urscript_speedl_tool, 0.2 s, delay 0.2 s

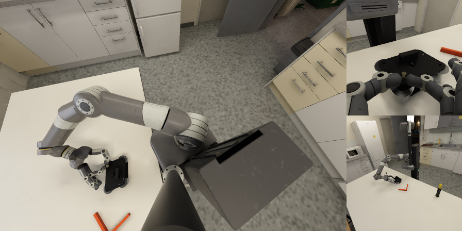R -363 687 -19, 87 36 -33, -35 1 -94, 7, tips 0 -17 158, 30 95 176, 0 13 160, -30 95 176. Base. Head -30 68. Camera 757, 0 93 37, 100 0 0

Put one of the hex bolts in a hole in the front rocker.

speedl(in_tool([-0.009, 0.004, -0.007, 0.00, 0.00, 0.00]), a=5)
rq_move(255)
set_thumb([0.000, -0.005, 0.005])
set_index([0.000, 0.000, 0.000])
set_middle([0.000, 0.013, 0.006])
set_ring([0.000, 0.000, 0.000])
set_base([0.000, 0.000, 0.00])
set_head([0.00, 0.00])
